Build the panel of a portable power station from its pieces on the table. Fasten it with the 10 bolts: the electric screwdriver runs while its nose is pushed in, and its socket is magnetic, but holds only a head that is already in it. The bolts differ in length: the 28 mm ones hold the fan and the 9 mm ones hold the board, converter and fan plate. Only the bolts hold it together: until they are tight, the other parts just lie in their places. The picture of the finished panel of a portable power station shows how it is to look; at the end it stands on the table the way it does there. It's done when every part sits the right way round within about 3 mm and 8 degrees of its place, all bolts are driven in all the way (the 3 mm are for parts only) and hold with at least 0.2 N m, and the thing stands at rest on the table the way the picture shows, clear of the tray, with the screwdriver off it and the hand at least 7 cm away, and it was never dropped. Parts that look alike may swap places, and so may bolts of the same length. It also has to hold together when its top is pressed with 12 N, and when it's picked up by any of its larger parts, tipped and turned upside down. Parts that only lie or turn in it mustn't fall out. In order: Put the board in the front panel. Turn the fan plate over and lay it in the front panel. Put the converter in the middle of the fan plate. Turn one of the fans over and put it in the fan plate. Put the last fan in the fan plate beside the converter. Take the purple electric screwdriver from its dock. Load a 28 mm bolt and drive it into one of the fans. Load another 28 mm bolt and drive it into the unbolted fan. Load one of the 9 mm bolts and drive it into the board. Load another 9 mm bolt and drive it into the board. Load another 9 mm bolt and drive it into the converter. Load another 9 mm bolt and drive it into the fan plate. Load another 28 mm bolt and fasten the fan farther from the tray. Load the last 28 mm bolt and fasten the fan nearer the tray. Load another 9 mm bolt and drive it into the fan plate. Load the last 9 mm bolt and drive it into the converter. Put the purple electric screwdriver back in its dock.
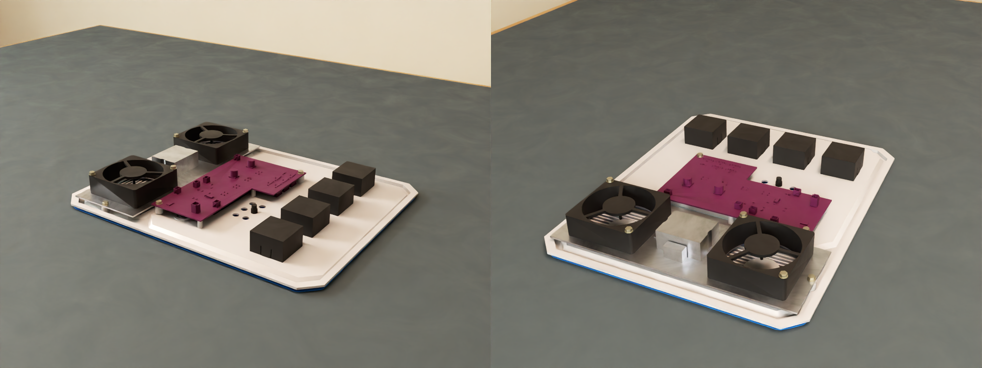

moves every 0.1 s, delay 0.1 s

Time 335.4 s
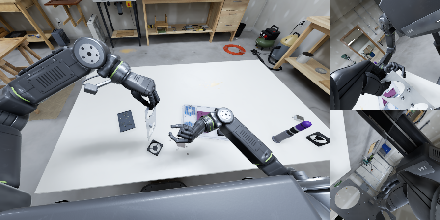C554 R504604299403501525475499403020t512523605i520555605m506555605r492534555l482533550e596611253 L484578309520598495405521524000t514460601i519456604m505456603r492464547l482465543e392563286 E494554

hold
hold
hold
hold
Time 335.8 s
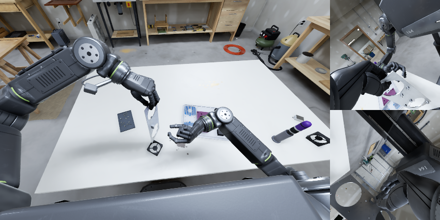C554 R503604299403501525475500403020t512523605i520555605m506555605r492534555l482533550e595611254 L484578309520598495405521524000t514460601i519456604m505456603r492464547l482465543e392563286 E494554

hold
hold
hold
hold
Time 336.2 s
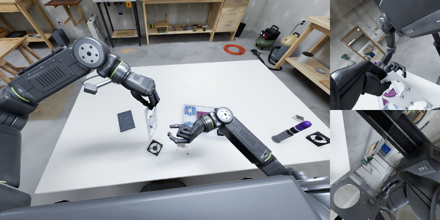C554 R503604299403501525475500403020t512523605i520555605m506555605r492534555l482533550e595611254 L484578309520598495405521524000t514460601i519456604m505456603r492464547l482465543e392563286 E494554

hold
hold
hold
hold
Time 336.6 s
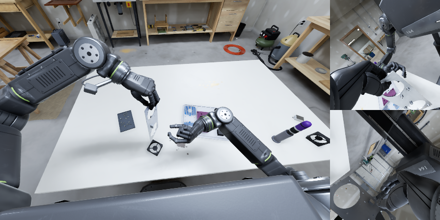C554 R503604299403501525475500403020t512523605i520555605m506555605r492534555l482533550e595611254 L484578309520598495405521524000t514460601i519456604m505456603r492464547l482465543e392563286 E494554

hold
hold
hold
hold
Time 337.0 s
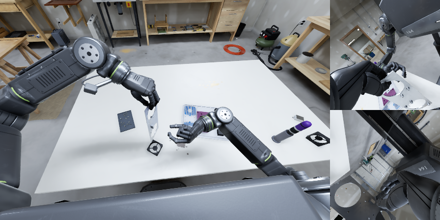C554 R503604299403501525475500403020t512523605i520555605m506555605r492534555l482533550e595611254 L484578309520598495405521524000t514460601i519456604m505456603r492464547l482465543e392563286 E494554

hold
hold
hold
hold
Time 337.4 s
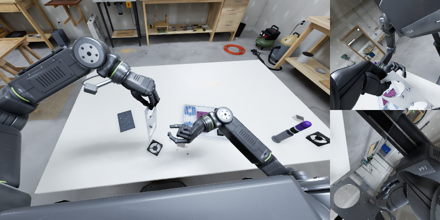C554 R503604299403501525475500403020t512523605i520555605m506555605r492534555l482533550e595611254 L484578309520598495405521524000t514460601i519456604m505456603r492464547l482465543e392563286 E494554

R495499500500501501500
R483499501500504504500
R470498504500506507500
R460498506500508509500
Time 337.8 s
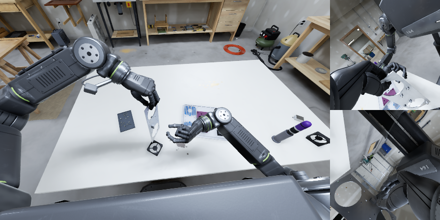C554 R500603299404499526474499404020t512523605i520555605m506555605r492534555l482533550e594612254 L484578309520598495405521524000t514460601i519456604m505456603r492464547l482465543e392563286 E494554

R457498508500508509500
R461498507500507507500e471517506
R469497506
R479498505
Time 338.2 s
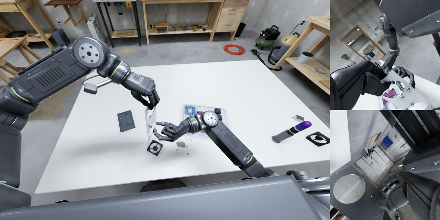C554 R488603302406490534467497406020t512523605i520555605m506556605r492534555l482533550e584619254 L484578309520598495405521524000t514460601i519456604m505456603r492464547l482465543e392563286 E494554

R486498503
R490499502
R493498501
hold
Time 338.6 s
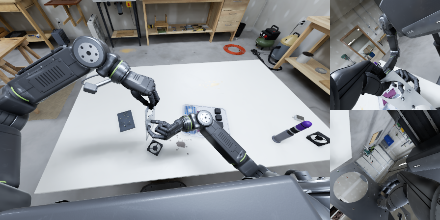C554 R483602304407490535465496406019t512523605i520555605m506556605r492534555l482533550e580620257 L484578309520598495405521524000t514460601i519456604m505456603r492464547l482465543e392562286 E494554

R498499500
hold
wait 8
Rt500504500i500497500m500498500
Rt500506500i500495500m500495500
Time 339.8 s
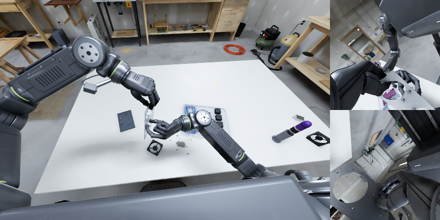C554 R483602304407490535465496406019t512523605i520555605m506556605r492534555l482533550e580620257 L484578309520598495405521524000t514460601i519456604m505456603r492464547l482465543e392562286 E494554

Rt500506500i500495500
Rt500506500i500495500m500495500
Rt500506500i500495500m500495500
Rt500506500i500495500m500495500
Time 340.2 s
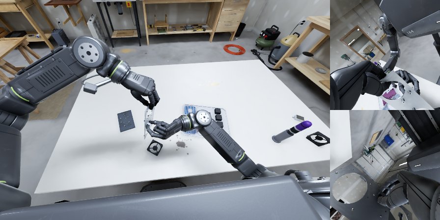C554 R483602304407490535465496406009t512529605i520550605m506551605r492534555l482533550e580620257 L484578309520598495405521524000t514460601i519456604m505456603r492464547l482465543e392562286 E494554

Rt500501499i500497500m500495500
Rt501507497i499497498m499498498
Rt501513495i499495497m499496497r500500498l501500498
Rt502519493i499493497m499495496
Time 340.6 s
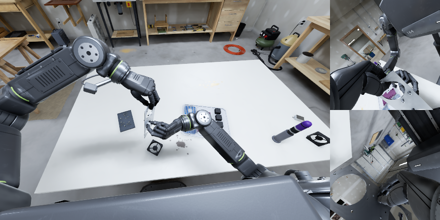C554 R483602304407490535465496406005t512530605i520547606m506547606r492534555l482533550e580620257 L484578309520598495405521524000t514460601i519456604m505456603r492464547l482465543e392562286 E494554

Rt502517494m500494497r500500497
Rl501500498
Rt502515494i498492497m500493497r500500498
Rr500500498l501500498
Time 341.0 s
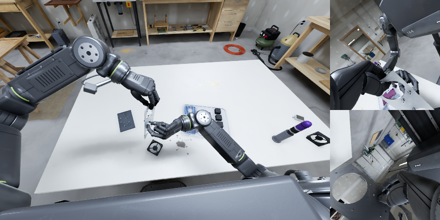C554 R483602304407490535465496406003t513532605i521548605m506548605r492534552l483533547e580620257 L484578309520598495405521524000t514460601i519456604m505456603r492464547l482465543e392562286 E494554

Rr500500498l500500498
Rr500500498l500500498
Rr500500498l500500498
Rr500500498 Lt500495498
Rl500501499 Lt500502500i500498500m500498500r500500501l500500501
Rr499501498l500501499 Lt499514503i501490501m500489502r500502505l501502504
Lt499521503i501487501m500485502r500503506
